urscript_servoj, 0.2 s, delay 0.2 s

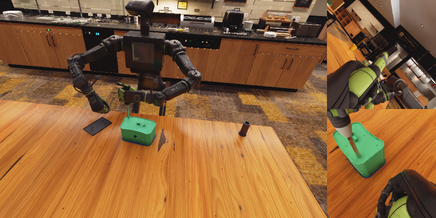R joints 69 43 -72 83 100 -65 22, 506 -123 110, -49 39 -78, 84 44 -31, 0, tips 18 40 106, 20 50 107, 7 44 70, -10 41 62, -21 40 56. L joints 69 32 -80 77 3 41 158, 521 -34 281, -49 -87 8, -87 48 -14, 0, tips 64 -95 80, 22 -40 76, 5 -37 74, -11 -36 73, -29 -46 77. Torso joints 371. Base. Camera 1303 288 748, -80 -8 -59, -13 99 5
servoj([1.2039, 0.7496, -1.2614, 1.4540, 1.7415, -1.1279, 0.3778]) # right
rq_move(255) # right
set_thumb([0.018, 0.040, 0.106]) # right
set_index([0.020, 0.050, 0.107]) # right
set_middle([0.007, 0.044, 0.070]) # right
set_ring([-0.010, 0.041, 0.062]) # right
set_little([-0.021, 0.040, 0.056]) # right
servoj([1.2026, 0.5626, -1.3949, 1.3455, 0.0475, 0.7072, 2.7530]) # left
rq_move(255) # left
set_thumb([0.064, -0.095, 0.080]) # left
set_index([0.022, -0.040, 0.076]) # left
set_middle([0.005, -0.037, 0.074]) # left
set_ring([-0.011, -0.036, 0.073]) # left
set_little([-0.029, -0.046, 0.077]) # left
set_torso([0.371])
set_base([0.000, 0.000, 0.0000])

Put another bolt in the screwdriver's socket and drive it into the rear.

set_thumb([0.018, 0.041, 0.105]) # right
set_index([0.020, 0.049, 0.107]) # right
set_little([-0.021, 0.040, 0.055]) # right
servoj([1.2000, 0.5604, -1.3977, 1.3381, 0.0432, 0.7115, 2.7477]) # left
set_thumb([0.064, -0.096, 0.080]) # left
set_index([0.022, -0.041, 0.072]) # left
set_middle([0.005, -0.038, 0.068]) # left
set_ring([-0.011, -0.037, 0.070]) # left
set_little([-0.029, -0.046, 0.076]) # left
set_base([0.000, 0.000, 0.0001])
